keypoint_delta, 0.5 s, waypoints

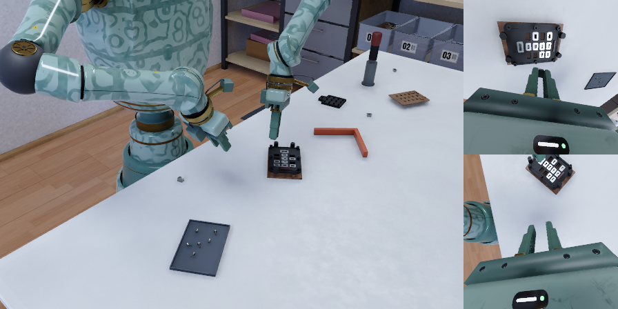R -25 553 879, 35 86 37, 74 -1 -67, 22. L 113 595 996, -9 95 -29, -27 -30 -91, 11. Base. Camera 1446, 0 55 83, 100 0 0

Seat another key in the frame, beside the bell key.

R476486478486511487486511487 L485536475551514535540503531 B500500500
